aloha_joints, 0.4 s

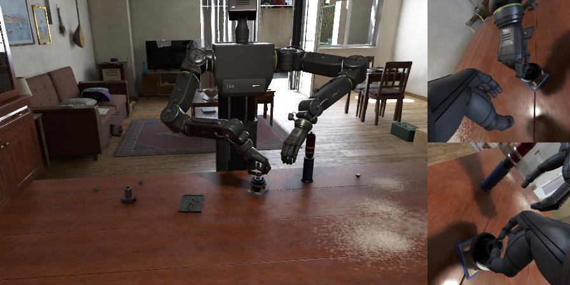R joints 41 24 -58 90 63 -60 -37, 492 -3 65, 9 0 -100, 13 99 1, 10, tips 14 24 90, 15 55 91, 5 38 53, -9 36 47, -18 35 43. L joints 87 47 -112 108 65 -32 23, 499 110 133, -1 0 -100, -64 77 0, 44, tips 13 -11 104, 18 -68 105, 3 -67 105, -10 -68 102, -23 -69 92. Torso joints 749. Base. Camera 1563 -251 582, -94 7 -33, 8 100 -1
[1.514, 0.825, -1.953, 1.881, 1.138, -0.562, 0.399, 0.54, 0.013, -0.011, 0.104, 0.018, -0.068, 0.105, 0.003, -0.067, 0.105, -0.010, -0.068, 0.102, -0.023, -0.069, 0.092, 0.717, 0.426, -1.020, 1.566, 1.105, -1.046, -0.650, 0.12, 0.014, 0.024, 0.090, 0.015, 0.055, 0.091, 0.005, 0.038, 0.053, -0.009, 0.036, 0.047, -0.018, 0.035, 0.043, 0.749, 0.000, 0.000, 0.000]

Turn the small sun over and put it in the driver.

[1.514, 0.824, -1.953, 1.880, 1.139, -0.562, 0.399, 0.55, 0.013, -0.011, 0.104, 0.018, -0.068, 0.105, 0.003, -0.068, 0.105, -0.010, -0.068, 0.102, -0.023, -0.069, 0.092, 0.695, 0.435, -1.032, 1.573, 1.067, -1.001, -0.682, 0.00, 0.015, 0.032, 0.086, 0.016, 0.048, 0.087, 0.005, 0.038, 0.053, -0.009, 0.036, 0.046, -0.018, 0.036, 0.043, 0.749, 0.000, 0.000, 0.000]
